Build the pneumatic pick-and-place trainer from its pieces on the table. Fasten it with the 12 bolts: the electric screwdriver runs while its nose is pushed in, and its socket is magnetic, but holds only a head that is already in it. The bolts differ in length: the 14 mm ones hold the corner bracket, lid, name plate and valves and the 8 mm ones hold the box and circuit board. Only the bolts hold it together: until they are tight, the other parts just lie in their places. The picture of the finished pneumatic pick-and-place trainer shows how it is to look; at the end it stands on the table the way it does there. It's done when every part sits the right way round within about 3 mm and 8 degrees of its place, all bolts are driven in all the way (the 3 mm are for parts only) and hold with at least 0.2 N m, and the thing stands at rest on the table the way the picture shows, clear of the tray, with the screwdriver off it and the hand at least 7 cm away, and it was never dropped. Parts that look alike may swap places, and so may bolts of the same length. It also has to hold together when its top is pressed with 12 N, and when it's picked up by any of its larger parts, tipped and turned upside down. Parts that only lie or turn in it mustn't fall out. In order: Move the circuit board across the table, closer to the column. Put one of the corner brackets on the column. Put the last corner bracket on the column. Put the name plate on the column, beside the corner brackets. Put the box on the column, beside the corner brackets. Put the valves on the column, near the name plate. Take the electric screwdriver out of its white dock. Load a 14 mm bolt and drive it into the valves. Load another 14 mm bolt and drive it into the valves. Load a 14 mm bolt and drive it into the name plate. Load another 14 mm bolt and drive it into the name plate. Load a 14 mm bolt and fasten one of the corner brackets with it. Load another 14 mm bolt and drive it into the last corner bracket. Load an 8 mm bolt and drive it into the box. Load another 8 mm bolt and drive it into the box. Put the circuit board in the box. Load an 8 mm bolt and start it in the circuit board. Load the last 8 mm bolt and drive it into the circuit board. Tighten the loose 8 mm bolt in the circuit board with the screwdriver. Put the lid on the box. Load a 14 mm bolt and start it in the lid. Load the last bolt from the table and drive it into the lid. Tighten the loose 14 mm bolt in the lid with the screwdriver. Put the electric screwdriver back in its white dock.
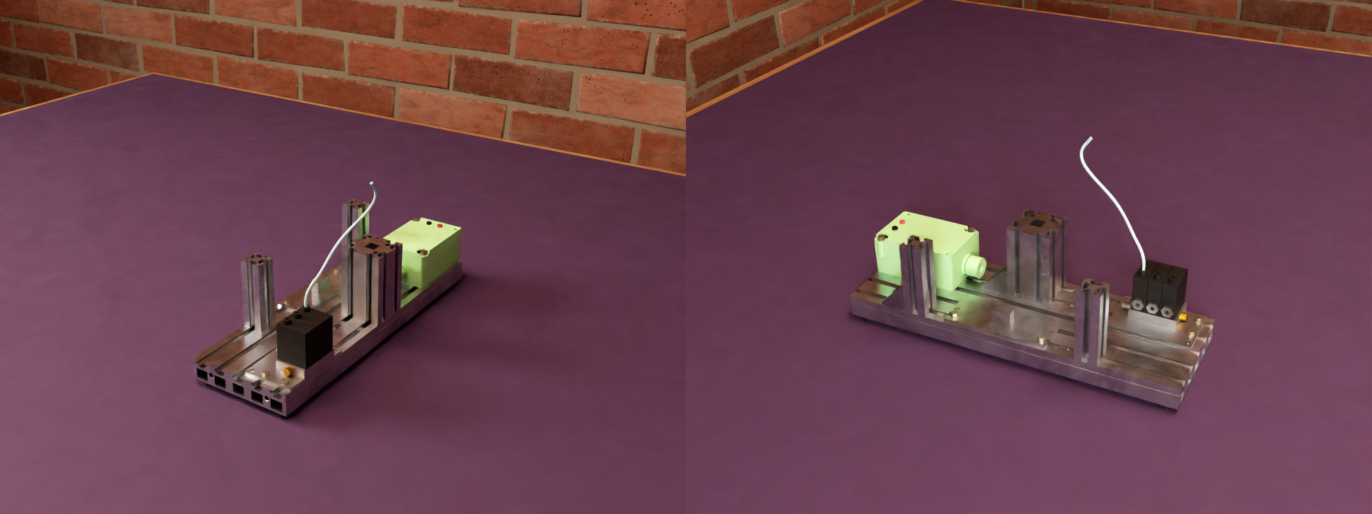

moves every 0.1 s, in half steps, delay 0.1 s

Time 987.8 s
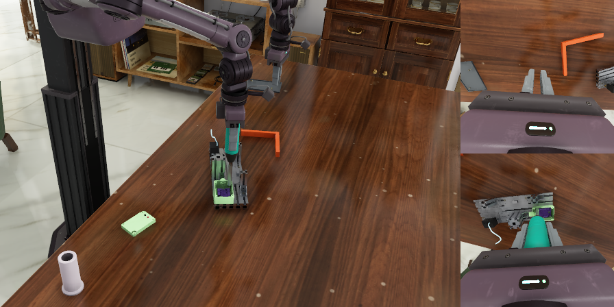C532 R504671531500600501508501400036e441566508 L543676644501600499462499408012e499580697

hold
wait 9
R496498501
R496502501
R496502501
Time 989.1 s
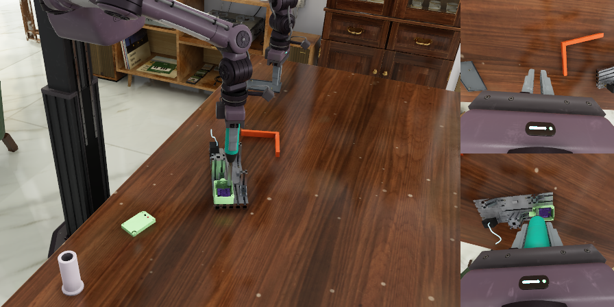C532 R504672531500600501508501400036e441566508 L543676644501600499462499408012e499580697

R497500500
R498500501
R498502501
R497502500
